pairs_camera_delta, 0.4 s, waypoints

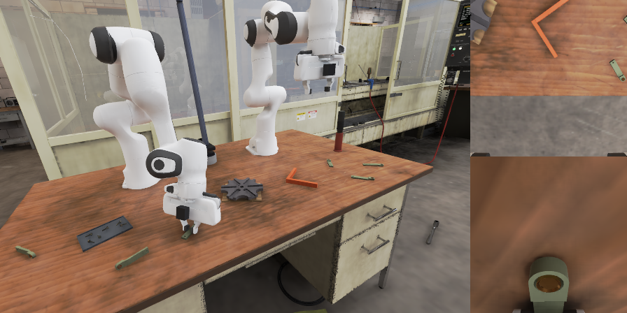R -144 230 716, -6 99 10, 90 10 -42, 17. L 294 -238 790, 6 93 35, 88 -22 42, 80. Camera 473, -6 -93 -35

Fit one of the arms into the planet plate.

R: position x=+6 y=-34 z=-4 rotation rx=+4.4 ry=+2.9 rz=-1.4 grip=-17 | L: position x=-26 y=+33 z=-8 rotation rx=-6.6 ry=+1.0 rz=+8.0 grip=-40
